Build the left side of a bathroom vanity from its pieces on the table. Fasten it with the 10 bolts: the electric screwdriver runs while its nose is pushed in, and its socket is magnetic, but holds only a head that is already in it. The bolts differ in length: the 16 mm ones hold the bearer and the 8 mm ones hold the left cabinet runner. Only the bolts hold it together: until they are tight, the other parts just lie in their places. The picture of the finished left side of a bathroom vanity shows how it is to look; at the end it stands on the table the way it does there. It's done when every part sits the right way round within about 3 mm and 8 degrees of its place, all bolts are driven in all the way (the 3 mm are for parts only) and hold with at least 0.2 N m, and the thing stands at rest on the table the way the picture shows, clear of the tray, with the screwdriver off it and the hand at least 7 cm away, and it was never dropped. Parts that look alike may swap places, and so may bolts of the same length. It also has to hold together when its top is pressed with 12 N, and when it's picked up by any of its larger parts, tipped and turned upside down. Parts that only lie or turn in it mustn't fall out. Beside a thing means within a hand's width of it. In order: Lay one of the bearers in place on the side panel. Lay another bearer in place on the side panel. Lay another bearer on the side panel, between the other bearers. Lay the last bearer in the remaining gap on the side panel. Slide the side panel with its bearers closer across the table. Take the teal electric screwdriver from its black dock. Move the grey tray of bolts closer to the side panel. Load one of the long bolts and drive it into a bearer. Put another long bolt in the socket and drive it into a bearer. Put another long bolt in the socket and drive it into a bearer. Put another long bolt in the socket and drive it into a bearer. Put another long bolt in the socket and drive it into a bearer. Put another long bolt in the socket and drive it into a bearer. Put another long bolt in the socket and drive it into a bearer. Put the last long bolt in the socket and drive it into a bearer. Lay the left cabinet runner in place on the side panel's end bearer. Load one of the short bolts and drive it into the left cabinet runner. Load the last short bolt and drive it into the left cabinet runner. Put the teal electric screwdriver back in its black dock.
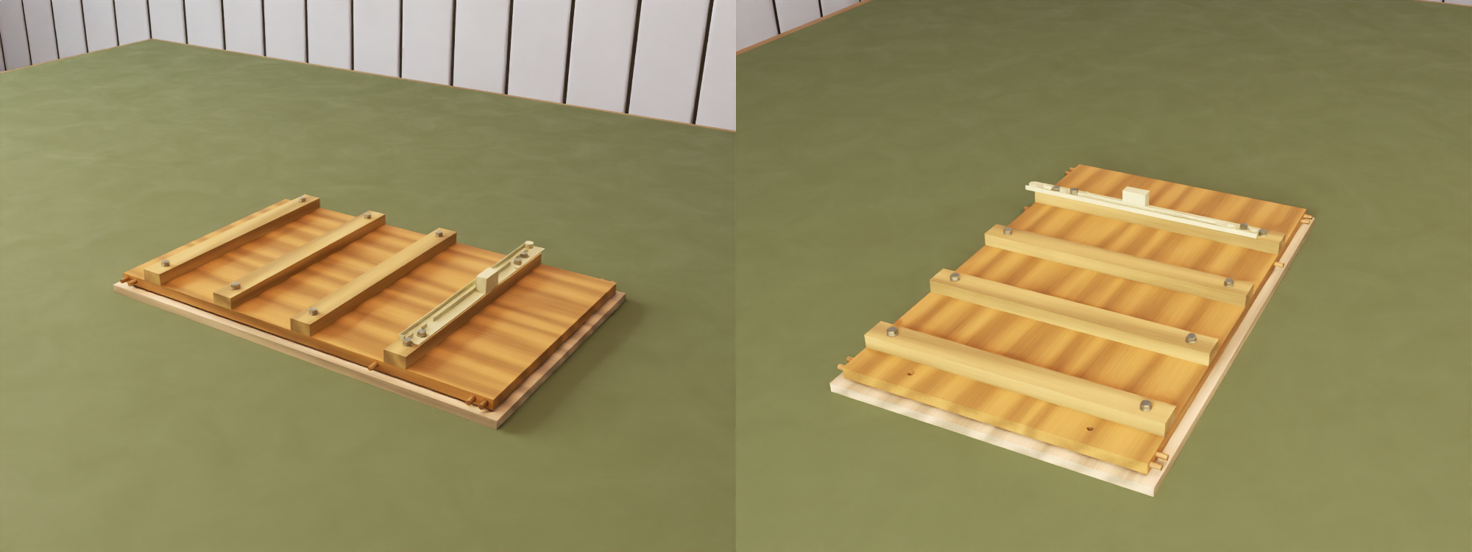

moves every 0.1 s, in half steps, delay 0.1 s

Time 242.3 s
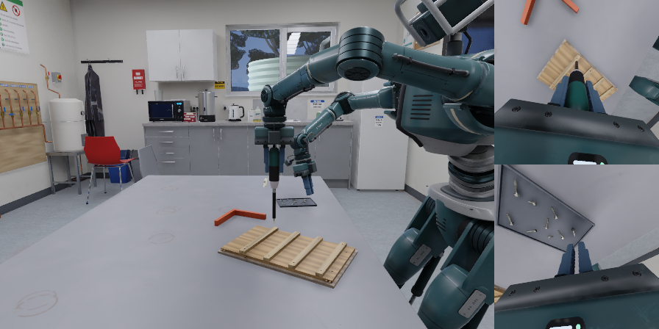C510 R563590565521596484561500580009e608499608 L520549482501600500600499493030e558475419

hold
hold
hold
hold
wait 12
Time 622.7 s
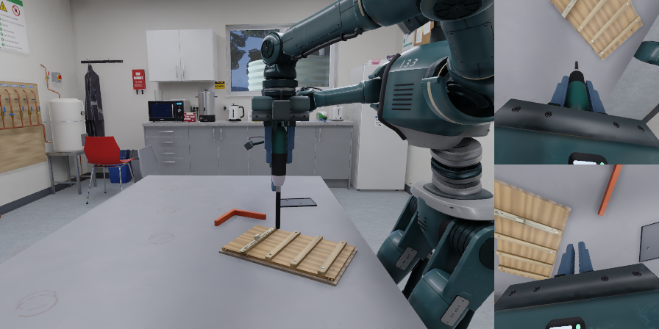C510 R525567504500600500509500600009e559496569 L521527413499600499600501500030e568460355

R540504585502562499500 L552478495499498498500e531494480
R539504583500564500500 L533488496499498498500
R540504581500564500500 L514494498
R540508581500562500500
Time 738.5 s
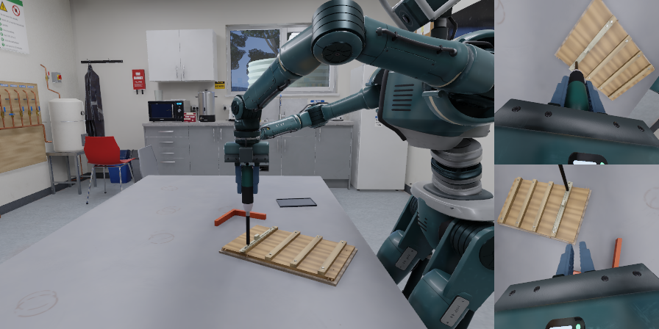C510 R504569505496579439400500507013e570512577 L500556453500600501600500493030e540469397

L502500499
hold
L504502498
L504504498
L504506498
L504506498
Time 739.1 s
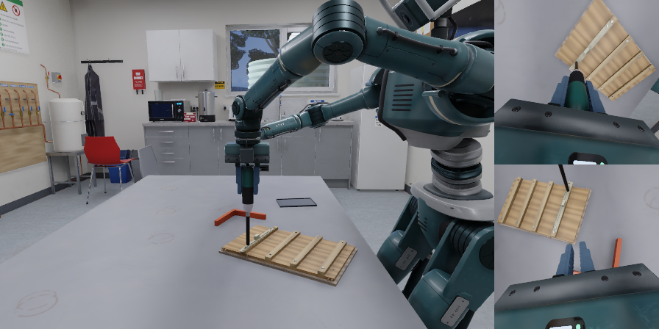C510 R504569505495579439400500507013e570512577 L501556453499600501600501493030e540469396

L504508498
L503510497
L503510497
hold
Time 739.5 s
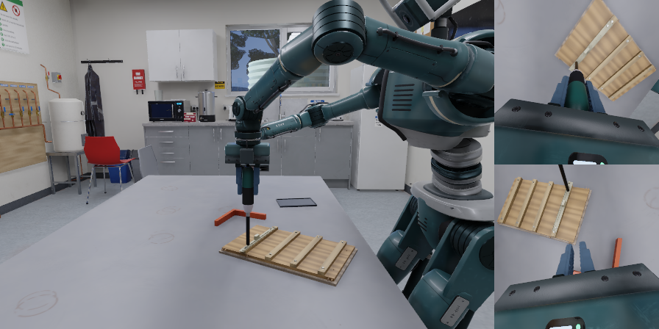C510 R504569506495579439400500507013e570512577 L501557453499600501600501493030e540469396

hold
L501510497
hold
L503510497
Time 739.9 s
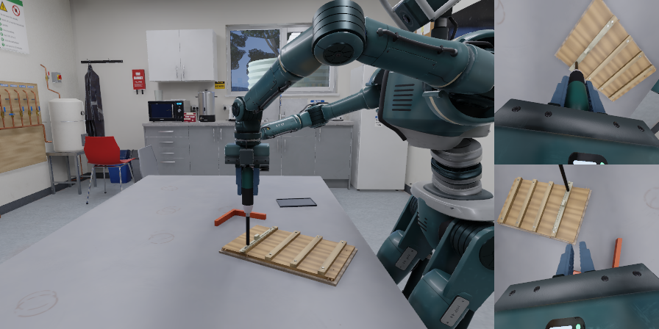C510 R504569506495579439400500507013e570512577 L500557453500600501600500493030e540469396

hold
L504510498
L504510498
hold
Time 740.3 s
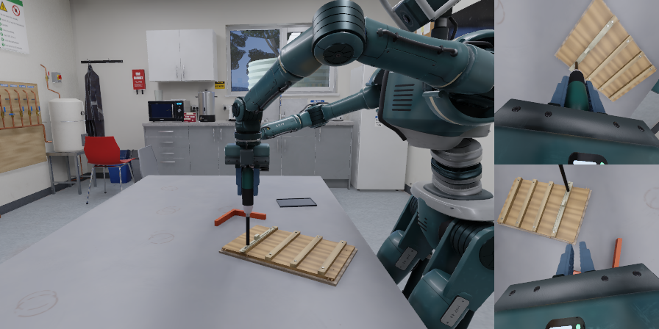C510 R504569505495579439400500507013e570512577 L501557453499600501600501493030e540469396

hold
hold
L504510498
hold
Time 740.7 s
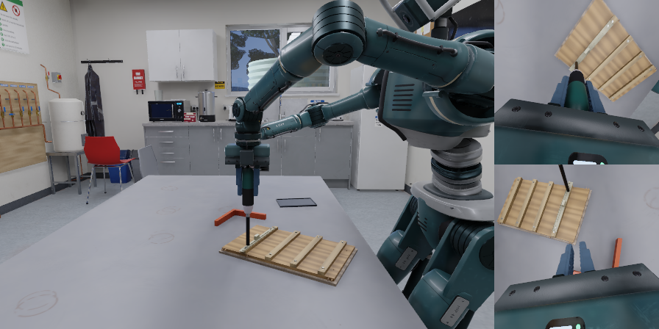C510 R504569505495579439400500507013e570512577 L501557453499600501600501493030e540469396

L504512498
hold
hold
hold
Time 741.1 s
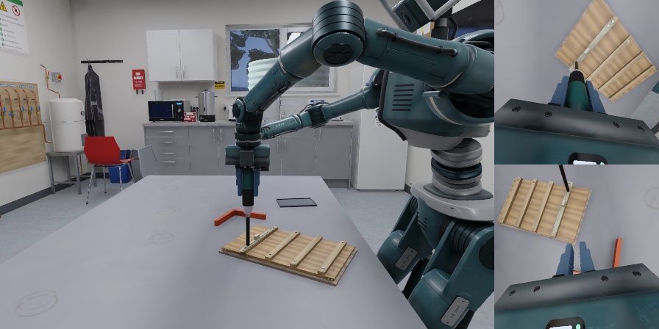C510 R504569505495579439400500507013e570512577 L501558453499600501600501493030e540469396

hold
hold
hold
hold
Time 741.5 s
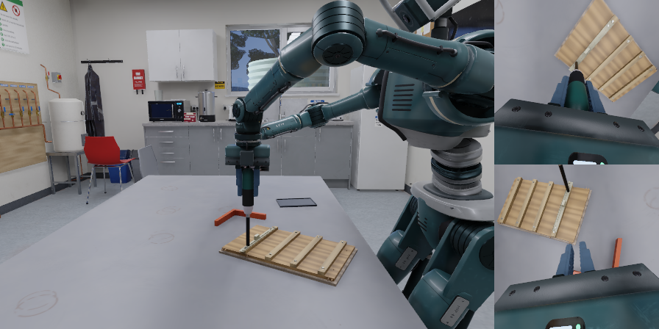C510 R504569506495579439400500507013e570512577 L501558453499600501600501493030e540469396

L504510498
hold
L504512498
hold
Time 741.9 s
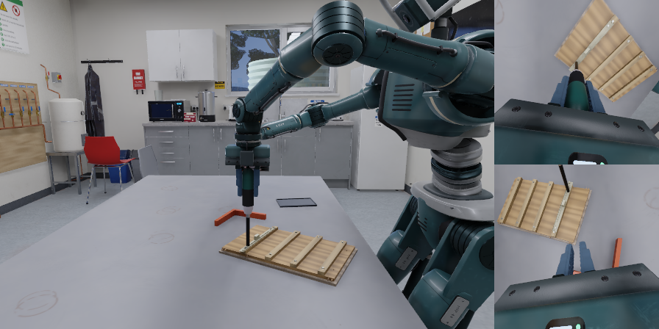C510 R504569506495579439400500507013e570512577 L501558453499600501600501493030e540470397

L504512498
L505512498
hold
hold
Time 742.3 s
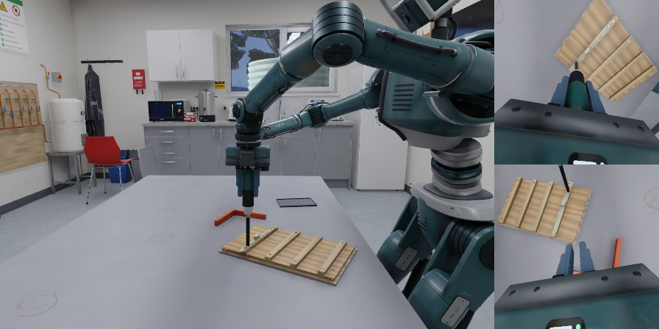C510 R504569506495579439400500507013e570512577 L501558453499600501600501493030e540470397

hold
hold
L504512498
hold
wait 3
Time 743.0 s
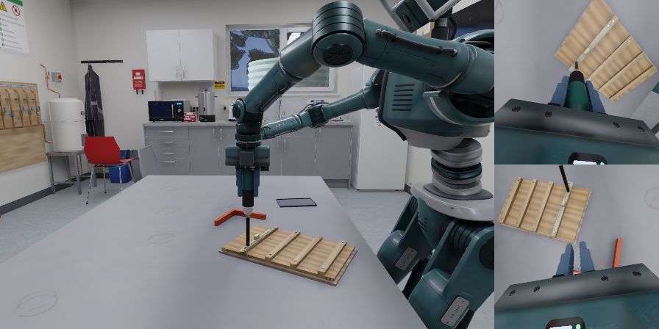C510 R504569505495579439400500507013e570512577 L501558453499600501600501493030e540470397

hold
hold
hold
hold
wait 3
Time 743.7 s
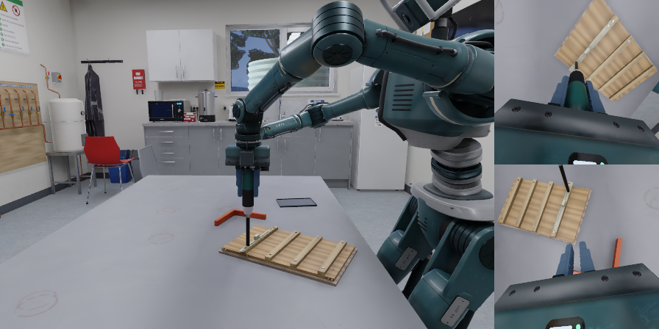C510 R504569506495579439400500507013e570512577 L501558453499600501600501493030e540470397

hold
hold
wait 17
R503496503502500499528 L503510497
R511488510506500499500 L499504498
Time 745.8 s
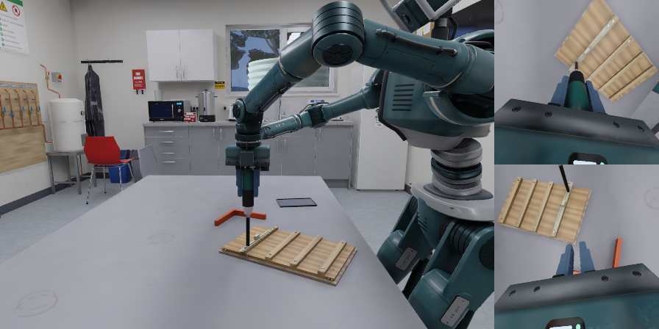C510 R504569506496579439400500507013e570511577 L501558453499600501600501493030e540470397

R521474523514500498500 L500500500
R536458537523502497500 L500500500
R548446544526504495500 L500500491505500498500
R555440550531504495500 L498500475518500496500
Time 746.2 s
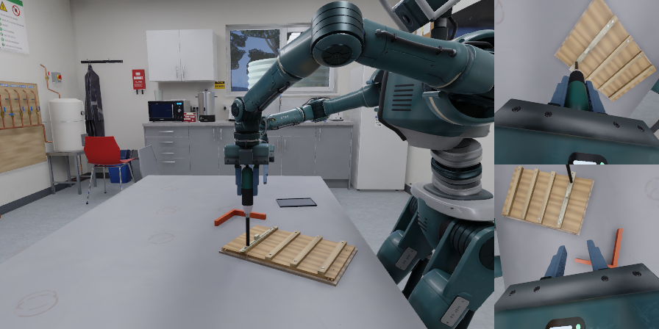C510 R512560513496587451400501508041e574503584 L500557453500600502600500493030e540470395

R557438551533504494500 L496502462529500496500
R558438553533504494500e528446529 L496506456533500496500
R556440554531502495500 L496510456533500496500
R556440552531502495500 L499512457535500495500
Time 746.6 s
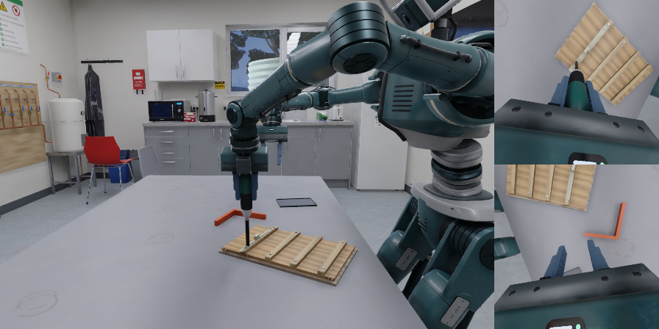C510 R524547524498596473401501512041e580492591 L499558444503596527600499493030e545477377

R555440546531504495500 L500510461531500497500
R554440544531504497500 L501506467527500497500
R549448542527504497500 L499502474523500497500
R535464530520502496500 L498500475523500497500e521522469
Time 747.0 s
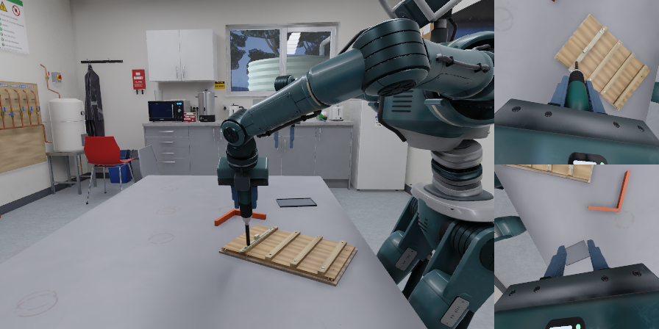C510 R535535534498600495401499515041e585486594 L499560437505588547600499493030e552485365

R518480516512500497500 L497494479517500499500
R508492508 L499486487509500500500
R503500503 L501472497
L499450498
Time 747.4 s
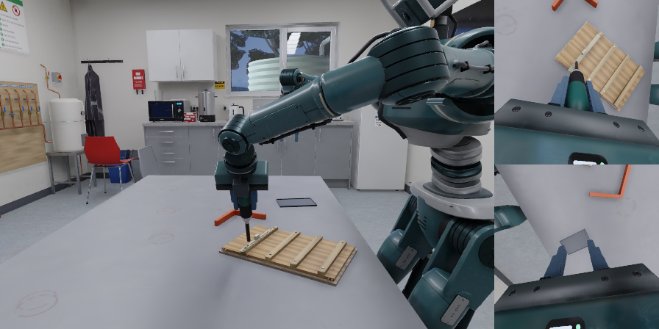C510 R538532536500600500401500515041e586483594 L499556434505584555600499492030e554486361

L498440486496500502500
L498444466492500501500
L496452445487500501500
L489462426483500501500
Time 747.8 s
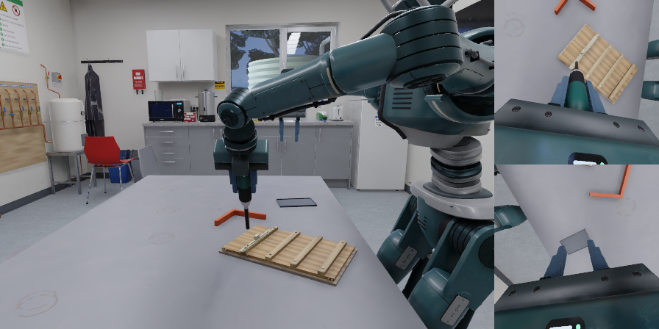C510 R538532536500600500401500515041e586483594 L499545427504587549600500492030e558480358

L488468413478500501500
L492472407478500501500e520474487
L493472405479502503500
L494468402477502503500
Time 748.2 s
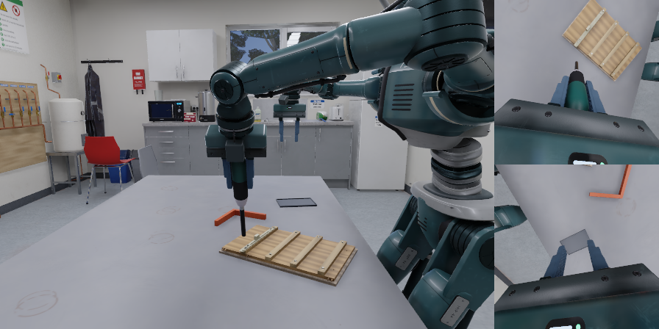C510 R538532536500600500401500515041e586484594 L497539407503593535600500492030e562475355

L493466400477500502500
L490470402477500502500
L489470405477500502500e509480496
L488466409477502502500
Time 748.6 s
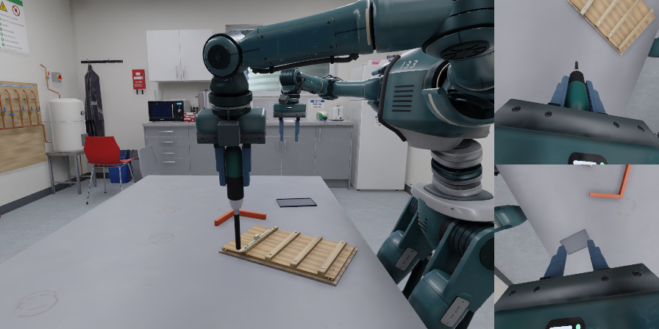C510 R538532536500600500401500515041e586484594 L495532386502598519600500492030e566472353

L489462411477502502500
L492464412478500501500
L492468423481500502500
L495478443486500502500
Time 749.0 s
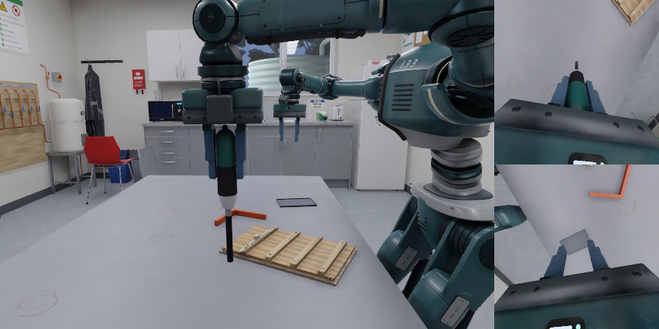C510 R538532536500600500401500515041e586484594 L493525367501600503600499491030e567469352

L498486466492500501500
hold
L499498498
hold
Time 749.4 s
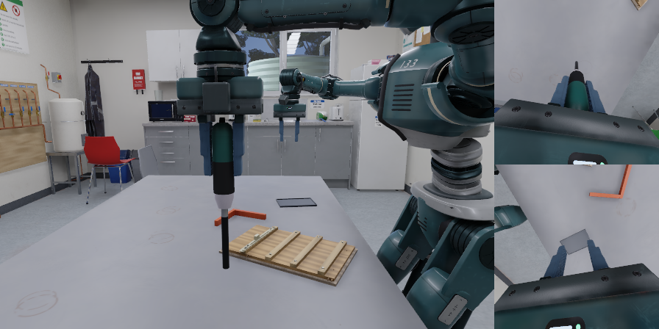C510 R538532536500600500401500515041e586484594 L493523363501600500600499491030e567468352

hold
L500498500
hold
B500503500
B500509500
B499516500
B499522500
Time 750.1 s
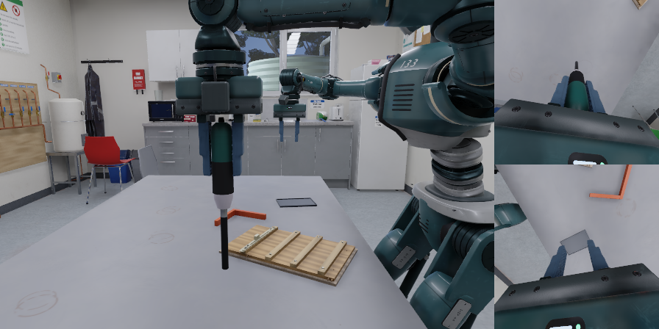C510 R538532534500600500401500515041e586484590 L492523360501600500600499491030e567468349

B499527500
B499531500
B499533500
B499534500
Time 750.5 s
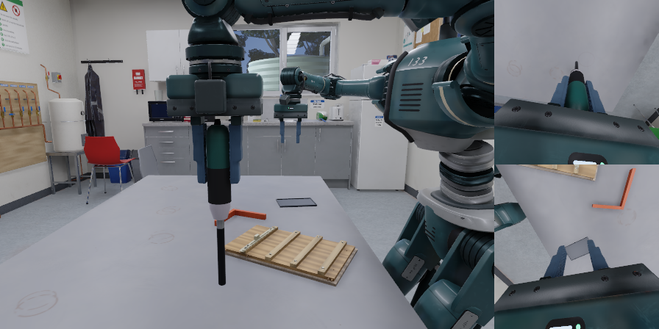C510 R537532522500600500401500515041e585484577 L492523348501600500600499491030e567468336

B499533500
B499532500
B499528500
B499523501
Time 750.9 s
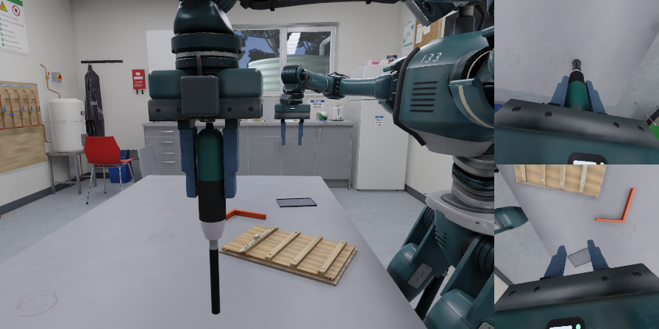C510 R537532507500600500401500515041e585484564 L491523333501600500600499491030e566468322

B500517501
B500511500
hold
hold
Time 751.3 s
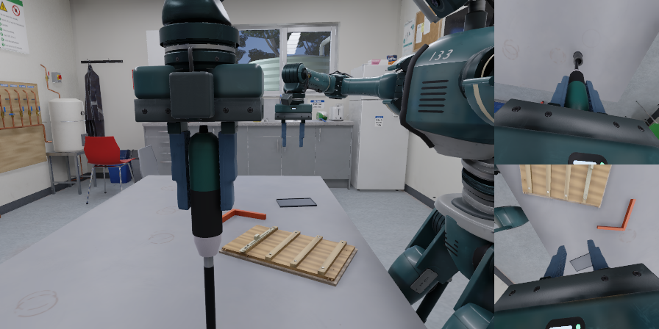C510 R536532500500600500401500515041e584484558 L491523326501600500600499491030e566468316

hold
hold
hold
hold
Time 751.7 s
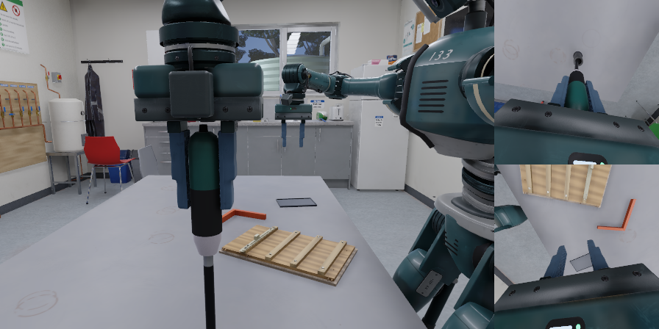C510 R536532501500600500401500515041e584484559 L491523327501600500600499491030e566468317

hold
hold
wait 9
L501504497
L504512494
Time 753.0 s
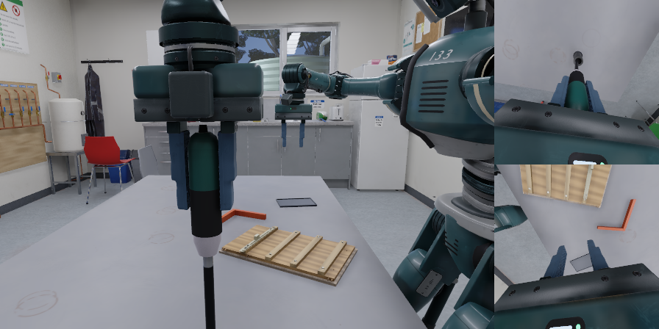C510 R536532501500600500401500515041e584484558 L491523327501600500600499491030e566469317

L507528490
L508542488
L509554490502500499500
L507560495
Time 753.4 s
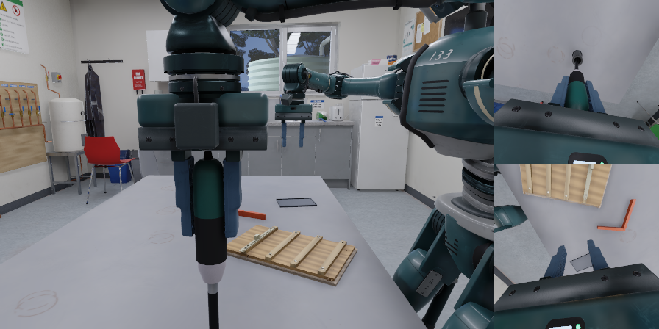C510 R536532501500600500401500515041e584484558 L493532325501600500600499491030e567472315

L504562498
L501564497
L497564499
L496560500
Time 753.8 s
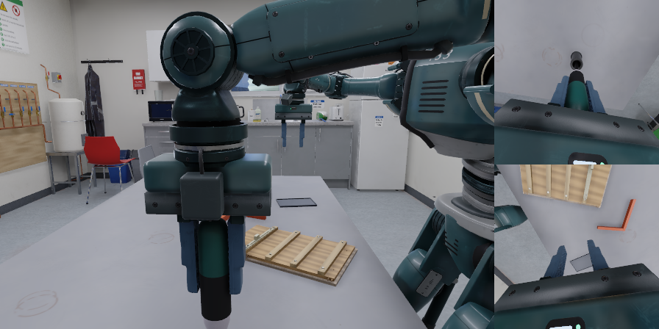C510 R536532501500600500401500515041e584484558 L493547324501600501600499491030e566477314

L498552501
L503544503
L505536502e496506502
L504530500
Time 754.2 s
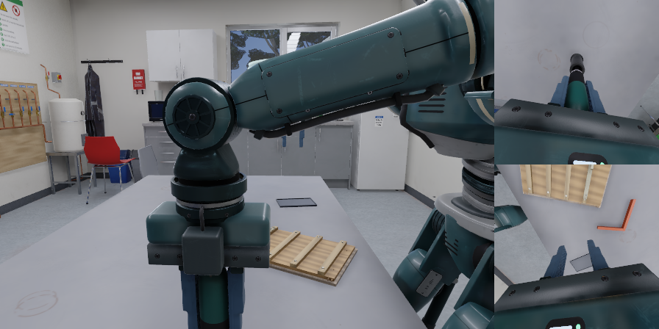C510 R536532501500600500401500515041e584484558 L493558324501600501600499491030e565481315

L502522499
L502516499
L500508500
L501506497
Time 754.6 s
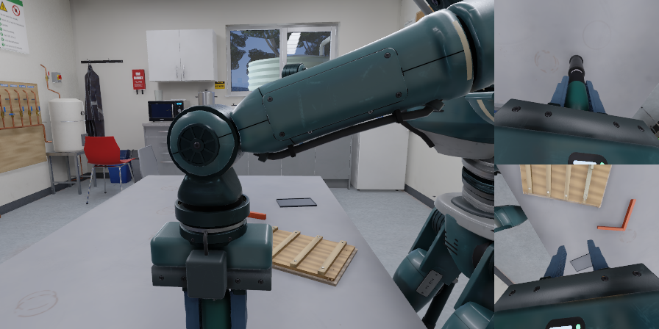C510 R536532501500600500401500515041e584484558 L493561325501600501600499491030e564482315

hold
L500502496
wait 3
L500504496498500501526
hold
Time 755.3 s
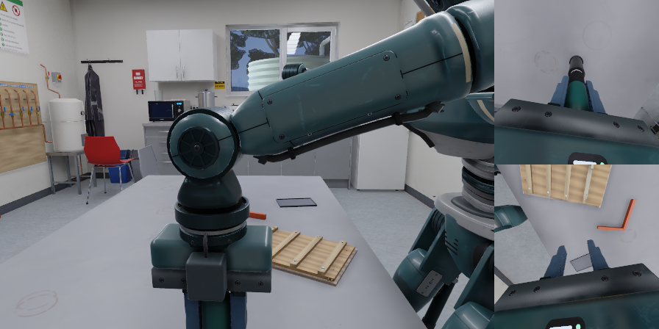C510 R536532501500600500401500515041e584484558 L493562325501600502600499491030e564482315

hold
L500500500
hold
hold
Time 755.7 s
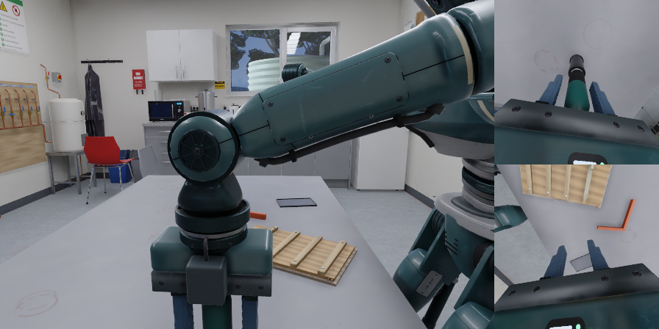C510 R536532501500600500401500515041e584484558 L493562324500600501600500491056e564482315

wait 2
L500498500
L500494500
L500484500
L502460499
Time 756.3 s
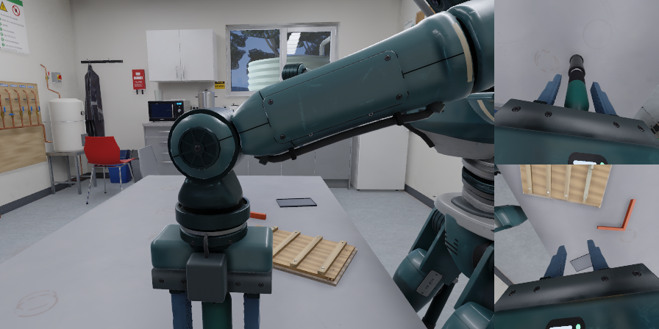C510 R536532501500600500401500515041e584484558 L493561324501600501600500491056e565482315

L501438497
L502422499
L502416499
L500414500
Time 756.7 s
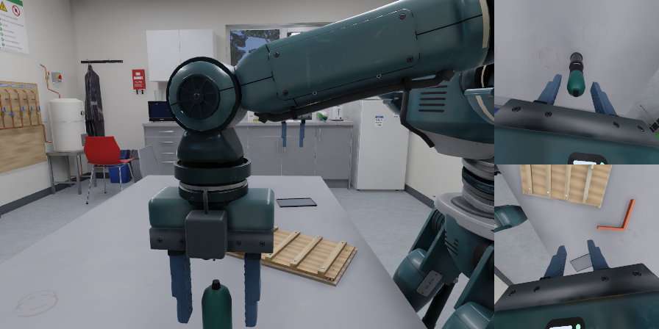C510 R536532501500600500401500515041e584484558 L494547324500600501600500491056e568477313

L499422498e502470505
L497444499
L496464502
L498484501
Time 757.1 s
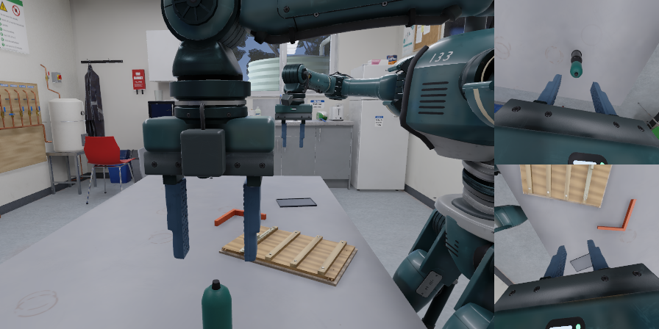C510 R536532501500600500401500515041e584485558 L493532324500600501600500491056e568472314

hold
L500500500
hold
hold
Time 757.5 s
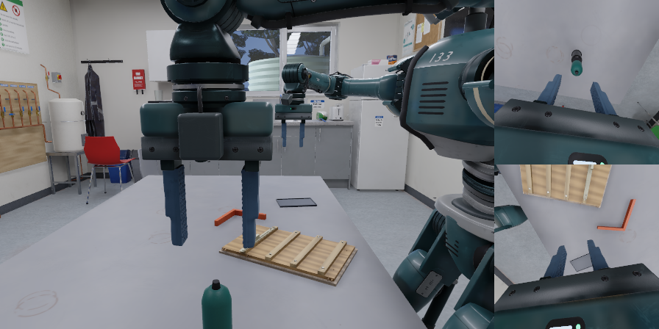C510 R536532501500600500401500515041e584484558 L493531324500600501600500491056e568472314

hold
hold
hold
hold
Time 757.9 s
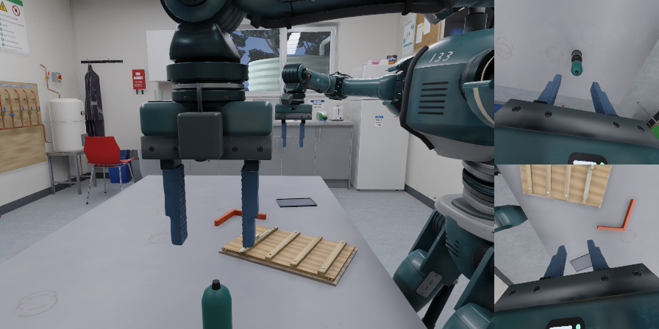C510 R536532501500600500401500515041e584484558 L493531324500600501600500491056e568472314

hold
hold
hold
hold
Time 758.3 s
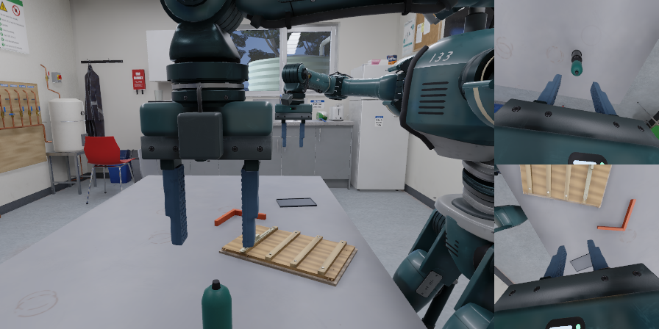C510 R536532501500600500401500515041e584484558 L493531324500600501600500491056e568472314

done
